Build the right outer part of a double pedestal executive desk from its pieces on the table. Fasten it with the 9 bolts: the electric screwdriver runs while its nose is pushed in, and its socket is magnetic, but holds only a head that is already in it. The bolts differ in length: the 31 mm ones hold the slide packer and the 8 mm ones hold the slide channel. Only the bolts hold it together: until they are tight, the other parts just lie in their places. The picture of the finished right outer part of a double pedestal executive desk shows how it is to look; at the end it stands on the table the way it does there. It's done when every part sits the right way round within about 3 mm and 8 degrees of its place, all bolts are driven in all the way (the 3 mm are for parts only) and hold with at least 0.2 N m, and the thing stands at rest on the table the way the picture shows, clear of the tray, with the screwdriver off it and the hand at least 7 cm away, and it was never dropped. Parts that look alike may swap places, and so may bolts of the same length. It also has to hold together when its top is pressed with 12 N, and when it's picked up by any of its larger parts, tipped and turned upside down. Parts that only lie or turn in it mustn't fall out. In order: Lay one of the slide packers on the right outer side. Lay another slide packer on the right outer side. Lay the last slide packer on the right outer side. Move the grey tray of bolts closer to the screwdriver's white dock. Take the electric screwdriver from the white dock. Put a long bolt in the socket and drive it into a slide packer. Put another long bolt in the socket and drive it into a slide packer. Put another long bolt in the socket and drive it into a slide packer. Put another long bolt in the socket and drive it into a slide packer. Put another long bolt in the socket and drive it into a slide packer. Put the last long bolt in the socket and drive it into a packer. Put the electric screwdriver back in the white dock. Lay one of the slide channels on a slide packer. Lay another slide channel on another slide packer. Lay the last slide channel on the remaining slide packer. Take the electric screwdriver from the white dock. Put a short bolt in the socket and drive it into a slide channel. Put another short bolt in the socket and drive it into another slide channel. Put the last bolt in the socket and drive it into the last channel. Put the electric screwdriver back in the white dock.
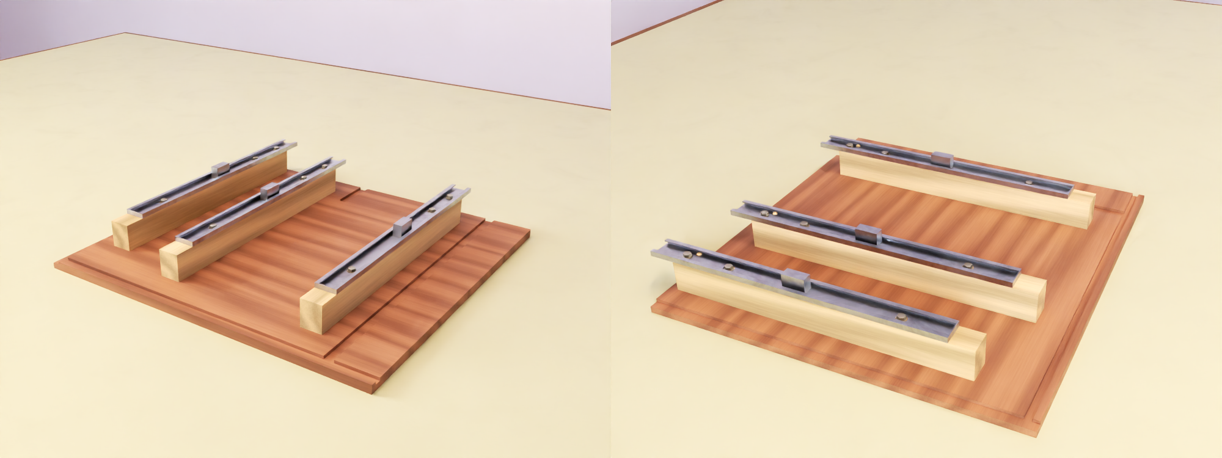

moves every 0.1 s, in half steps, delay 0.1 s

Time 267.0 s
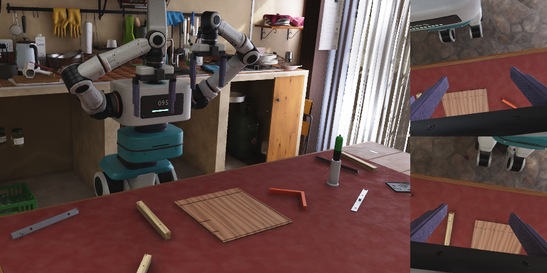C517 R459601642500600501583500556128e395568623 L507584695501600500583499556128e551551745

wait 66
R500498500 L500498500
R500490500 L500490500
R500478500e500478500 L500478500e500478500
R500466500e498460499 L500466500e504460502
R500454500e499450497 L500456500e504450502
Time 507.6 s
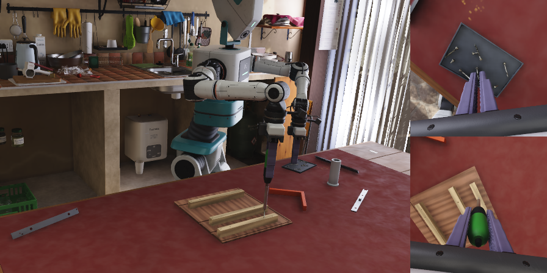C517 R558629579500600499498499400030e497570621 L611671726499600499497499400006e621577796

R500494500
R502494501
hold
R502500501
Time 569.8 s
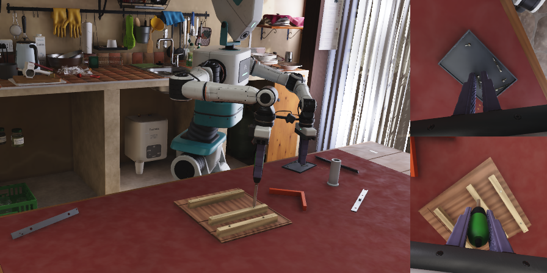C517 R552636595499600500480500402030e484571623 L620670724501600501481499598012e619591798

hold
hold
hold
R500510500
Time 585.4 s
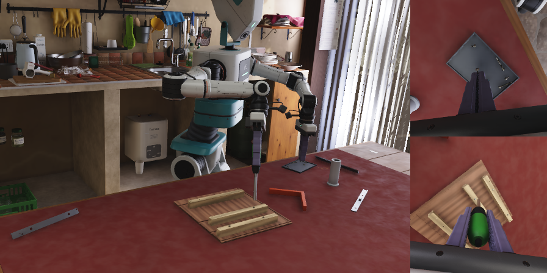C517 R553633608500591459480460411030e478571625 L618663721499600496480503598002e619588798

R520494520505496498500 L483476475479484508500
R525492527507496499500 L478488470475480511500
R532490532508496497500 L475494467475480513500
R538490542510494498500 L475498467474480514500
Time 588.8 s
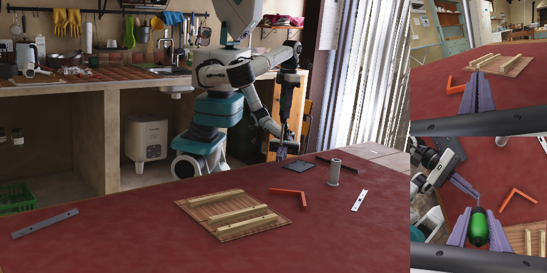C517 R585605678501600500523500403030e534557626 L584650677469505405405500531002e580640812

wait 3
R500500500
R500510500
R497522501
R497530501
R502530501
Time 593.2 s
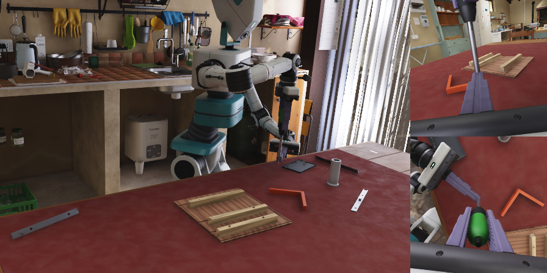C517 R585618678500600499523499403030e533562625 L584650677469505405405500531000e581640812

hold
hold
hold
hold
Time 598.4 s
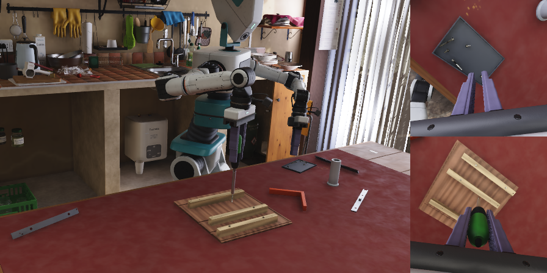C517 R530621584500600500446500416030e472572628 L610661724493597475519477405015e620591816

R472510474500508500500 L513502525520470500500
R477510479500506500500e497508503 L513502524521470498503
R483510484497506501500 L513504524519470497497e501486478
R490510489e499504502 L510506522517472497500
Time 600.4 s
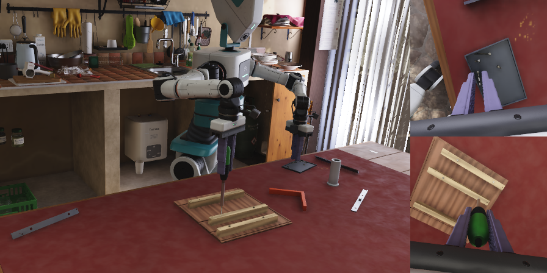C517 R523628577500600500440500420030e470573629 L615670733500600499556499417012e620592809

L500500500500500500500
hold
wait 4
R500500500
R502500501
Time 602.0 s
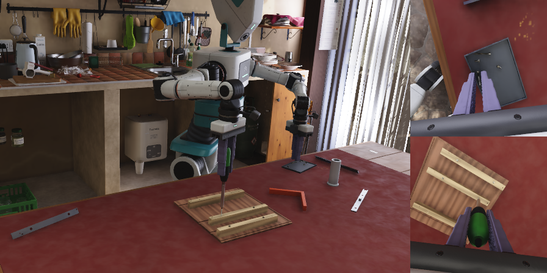C517 R523629577500600500440500420030e470573629 L615670733500600499556499417012e620592809

R500500500
R499500502
R499502502
R500500500
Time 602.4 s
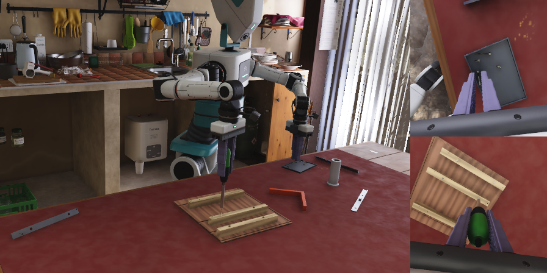C517 R523630577500600500440500420030e470573629 L615670733500600499556499417012e620592809

hold
hold
hold
hold
R500502500
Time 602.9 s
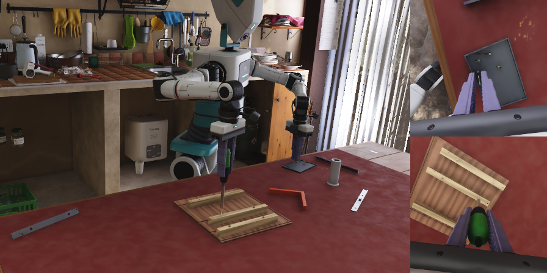C517 R523630577500600500440500420030e470573629 L615670733500600499556499417012e620592809

R500506500
R500510500
R500510500
R500510500
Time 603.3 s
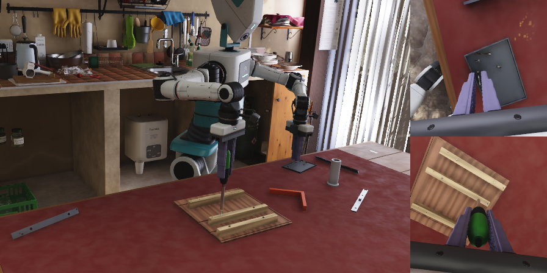C517 R523632577500600500440500420030e470573629 L615670733500600499556499417012e620592809

R500508500
R500508500
R500506500
R500506500
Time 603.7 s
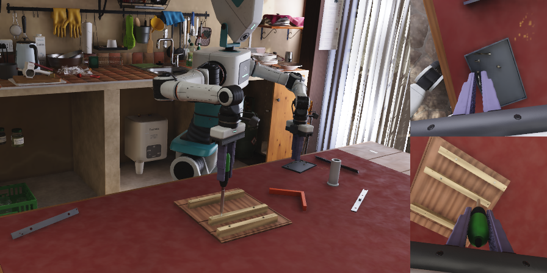C517 R523634577500600500440500420030e470573629 L615670733500600499556499417012e620592809

R500504500
R500504500
R500502500
R500502500
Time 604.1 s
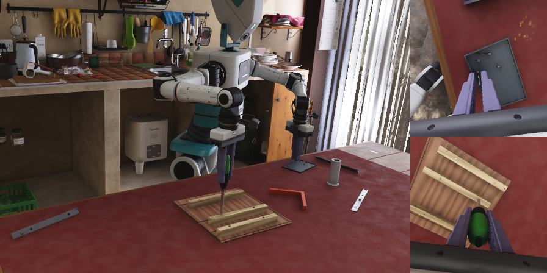C517 R523635577500600500440500420030e470573629 L615670733500600499556499417012e620592809

hold
R500504500
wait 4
R500506500
R500508500
R500510500
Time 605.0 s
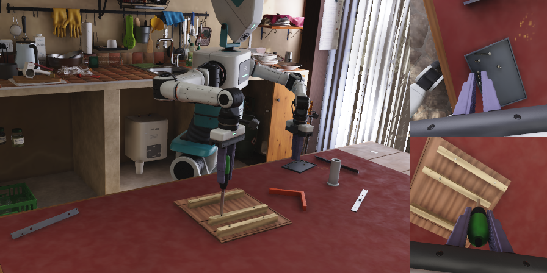C517 R523636577500600499440499420030e470573629 L615670733500600499556499417012e620592809

R500510500500500500500
hold
hold
R501508498500500500500
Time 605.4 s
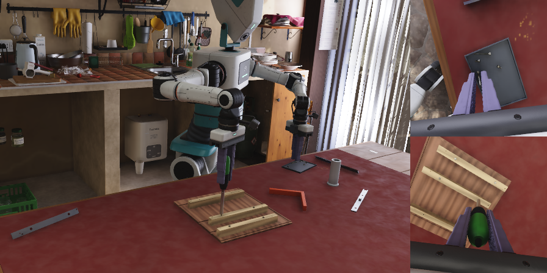C517 R523636578500600499440499420030e470573629 L615670734500600499556499417012e620592809

hold
hold
R498508499
hold
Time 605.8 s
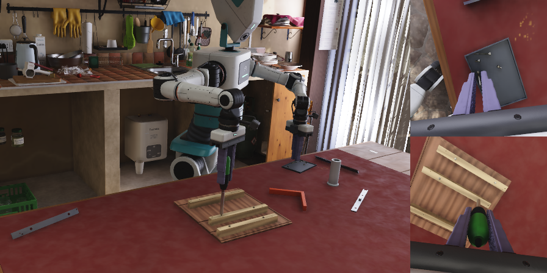C517 R523636578500600499440499420030e470573629 L615670734500600499556499417012e620592809

hold
hold
R501508498
hold
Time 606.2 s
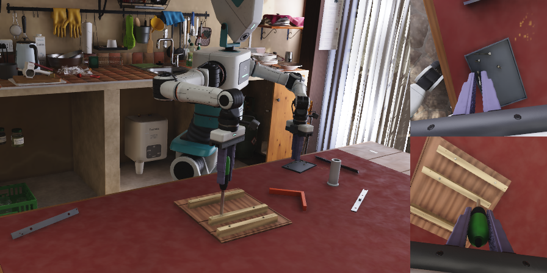C517 R523636578500600499440499420030e470573629 L615670734500600499556499417012e620592809

hold
R498508499
hold
R498510499
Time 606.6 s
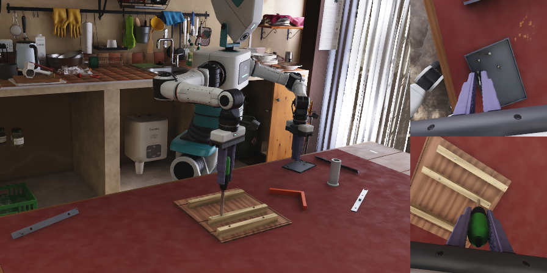C517 R523637578500600499440499420030e470573629 L615670734500600499556499417012e620592809

hold
hold
hold
hold
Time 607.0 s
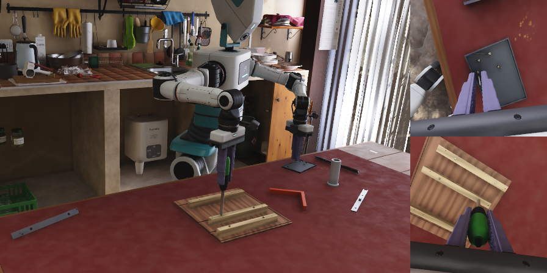C517 R523637578500600499440499420030e470573629 L615670734500600499556499417012e620592809

R501510498
hold
hold
hold
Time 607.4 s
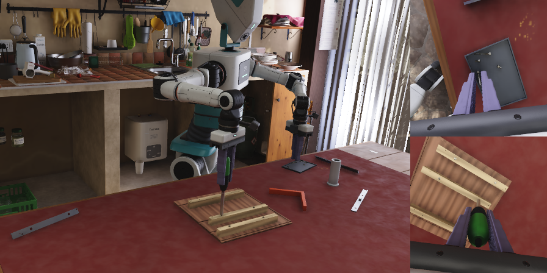C517 R523637578499600499440499420030e470573629 L615670734500600499556499417012e620592809

R498510499
hold
hold
R501510498
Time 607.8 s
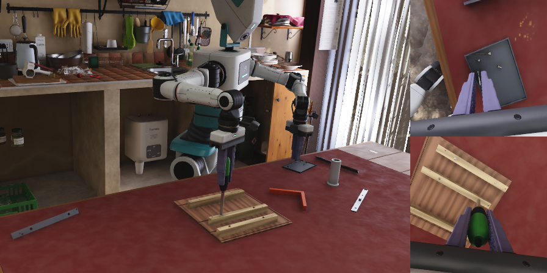C517 R523637578500600499440499420030e470573629 L615670734500600499556499417012e620592809

R501512498 L500504500
L499506497
R498510499 L499510497
L499510497
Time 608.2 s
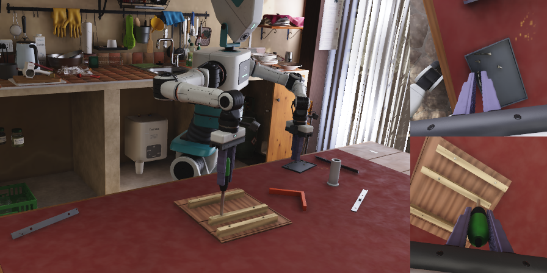C517 R523637578499600499440499420030e470573629 L615671733500600499556499417012e620593808

L498508499
L498508499
hold
L501504498
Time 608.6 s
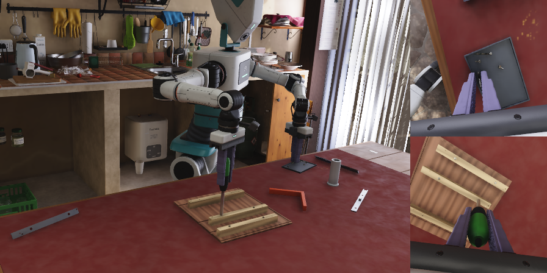C517 R523637578500600499440499420030e470573629 L614673734500600499556499417012e620594808

L501502498502500501497
L500502500502500501509
R501510498
L500502500500500500497
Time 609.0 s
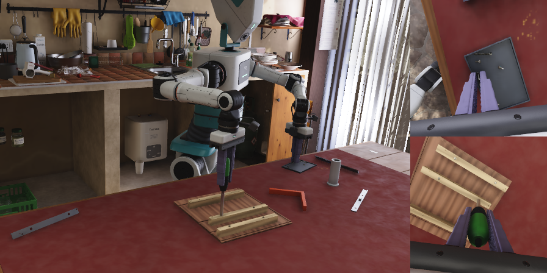C517 R523638578500600499440499420030e470573629 L614673733500600499556500417008e620594808

hold
R498510499 L498502499500500500497
hold
L501502498500500500497
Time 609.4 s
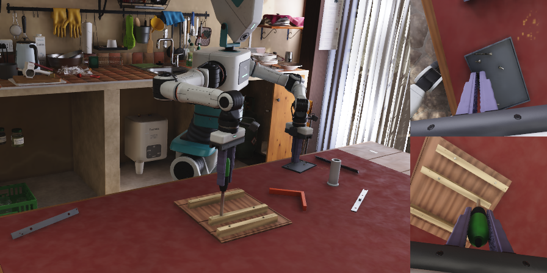C517 R523638578500600499440499420030e470573629 L614673734500600499556499417006e620594808

hold
R501510498
L501502498500500500509
hold
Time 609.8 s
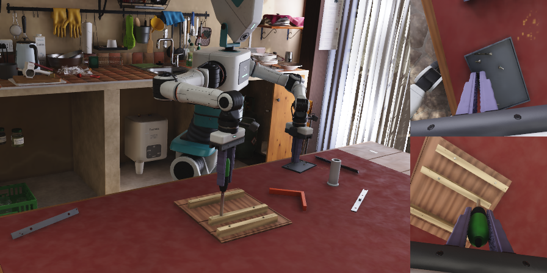C517 R523638577500600499441499419030e470573629 L614673734500600499556499417006e620594808

hold
hold
hold
R500510500
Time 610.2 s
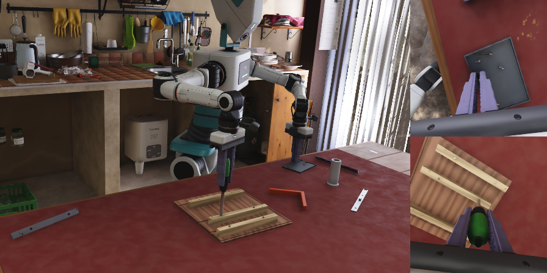C517 R523638577500600499440499420030e470573629 L614673734500600499556499417007e620594808

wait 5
L501500498
L502498496
L504498495
L507500494
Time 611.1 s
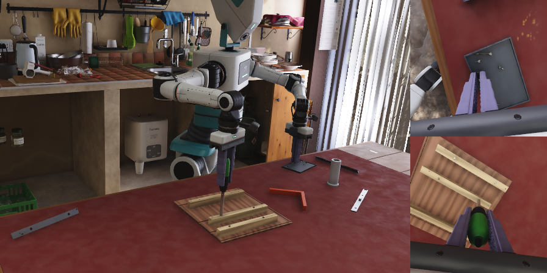C517 R523638578500600499440499420030e470573629 L615673733500600499556499417007e620593808

L510500492
L514500489
L511500490
L508500493
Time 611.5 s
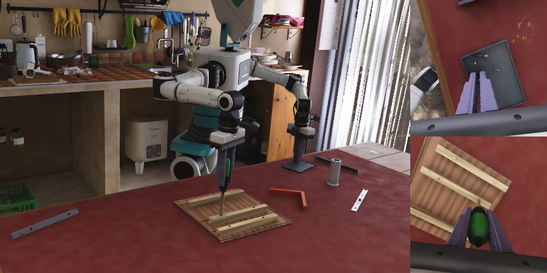C517 R523638578500600499440499420030e470573629 L617673732500600499556499417007e620593806

L503500497
L503502499500500500514
L502502501500500500505
hold
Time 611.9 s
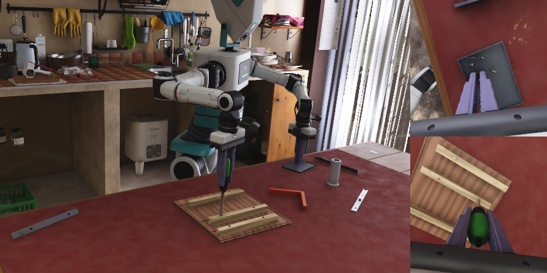C517 R523638578500600499440499420030e470573629 L618673731500600499556499417007e620593806

hold
L499498497
L500494500
L498490499
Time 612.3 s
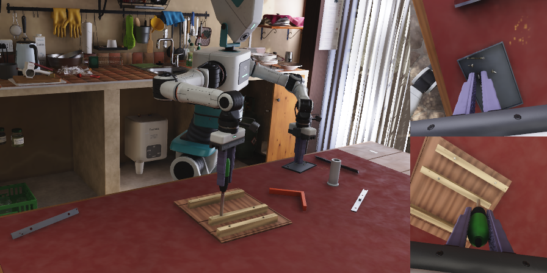C517 R523638578500600499440499420030e470573629 L618672731500600499556499417012e620593806

L495492496
L494496495
L492500494
L494502495
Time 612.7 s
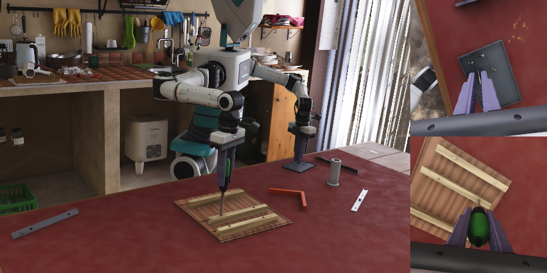C517 R523638578500600499440499420030e470573629 L617671731500600499556499417012e620593806

hold
hold
L501500498500500500497
L501500498500500500509
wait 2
L498500499500500500497
hold
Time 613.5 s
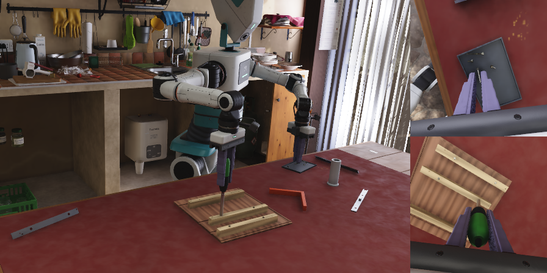C517 R523638578500600499440499420030e470573629 L616671730500600499556499417011e620593805

hold
L501500498502500501509
hold
L501500498500500500504
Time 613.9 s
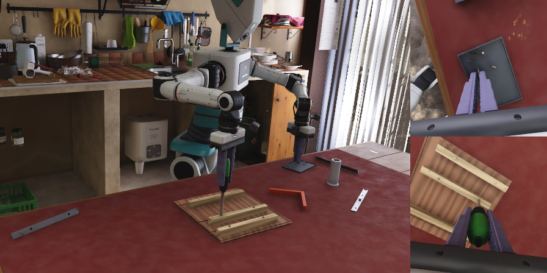C517 R523638578500600499440499420030e470573629 L616671730500600499556500417006e620593805

hold
hold
hold
hold
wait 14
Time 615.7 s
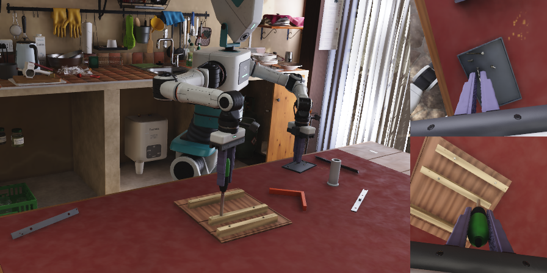C517 R523638578500600499440499420030e470573629 L616671730500600499556499417009e620593805

hold
hold
hold
hold
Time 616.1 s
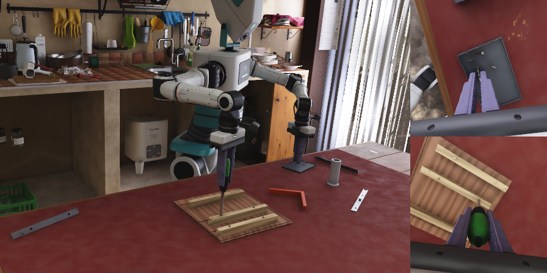C517 R523638578500600499440499420030e470573629 L616671730500600499556499417009e620593805

L500504500
L500506500
L501508498
L501510498500498500500
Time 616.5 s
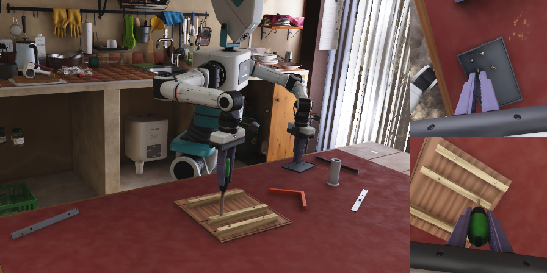C517 R523638578500600499440499420030e470573629 L616672730500600499556499417009e619593805

L499510497
L501508498
L501506498
L501506498
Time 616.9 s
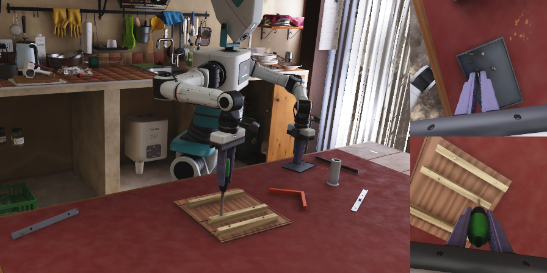C517 R523638578500600499440499420030e470573629 L616674730500600499557499418009e619594805

hold
L501504498500500500497
hold
hold
L501504498500500500497
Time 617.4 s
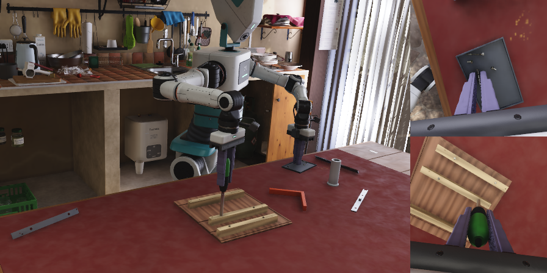C517 R523638578500600499440499420030e470573629 L616674730500600499557500418003e619594805

hold
hold
L501504498500500500507
hold
hold
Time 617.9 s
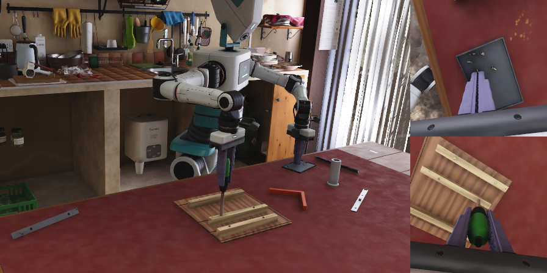C517 R523638578500600499440499420030e470573629 L616674730500600500557500418002e619594804

hold
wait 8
R503508503495500502500
R510504518482500510500
R516502527471500515500
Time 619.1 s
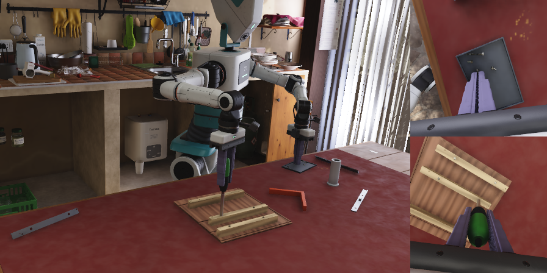C517 R524638579498600495440495420030e468573630 L616674730500600500557500418002e619594804

R516506532468500516500
R517512530470500517500
R517514530470500517500
R515502524474500514500
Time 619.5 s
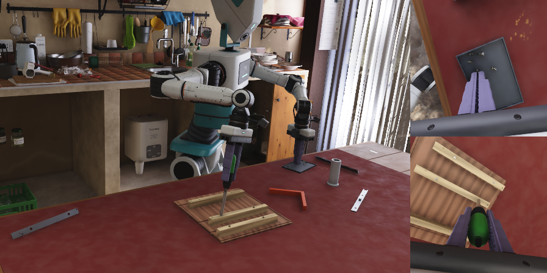C517 R528638586484594471443467425030e469571630 L616674730500600500557500418002e619594804

R507472514
R500452504
R499468502500500500500
hold
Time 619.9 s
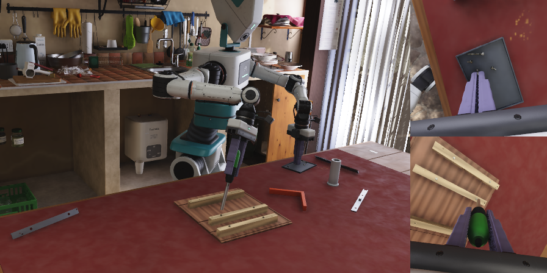C517 R529633588481591463444459428030e469571630 L616674730500600500557500418002e619594804

hold
hold
hold
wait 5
R513500501 L501492498
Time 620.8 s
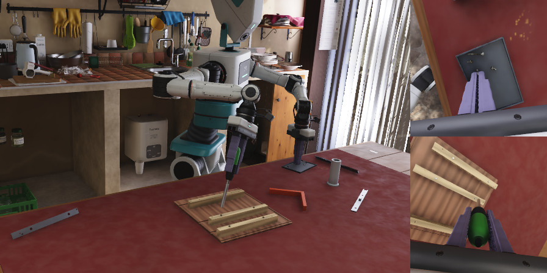C517 R529633588480591463445458428030e469571630 L616674730500600500557500418002e619594804

R533502504503496499500 L501470498
R553504509506492496500 L503452499498502499500
R569500514507490494500 L504446502494508499500
R582498517507488494500 L506454501489514500500
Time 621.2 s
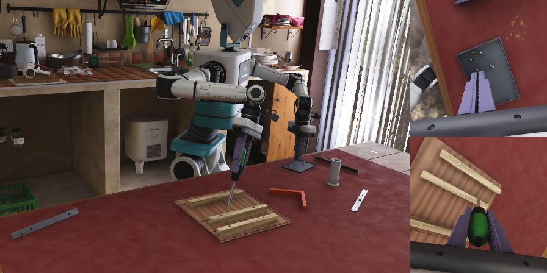C517 R538633590483592465447462425030e477572626 L616666729501600498555498417002e620590807

R590500523509486495500 L511468500487518499500
R593500527509486495500 L511480496484522497500
R593496531509486495500 L511490496481526494500
R592494535509486495500 L512498499479528493500
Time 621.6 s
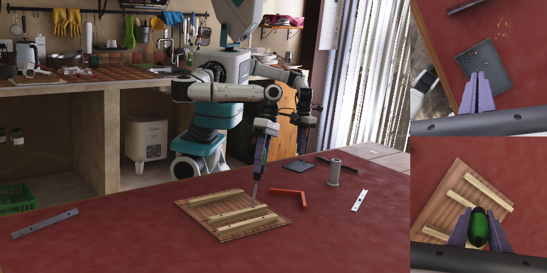C517 R558633595490595470454469417030e492573621 L618660729502599487542488410002e621589814

R590490539509486495500e570496490 L511498500479528493500
R588488544508486497500 L511498500480528491500
R586488548506486496500 L512498499478526490500
R582488551506486496500 L512500499478526490500
